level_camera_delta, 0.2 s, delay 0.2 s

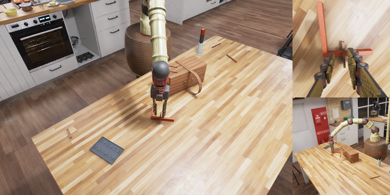R 55 766 724, 1 100 0, 99 0 -16, 29. Base. Camera 1587, -2 67 74, 100 2 0

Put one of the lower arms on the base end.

R499504500500500501500 B500500500
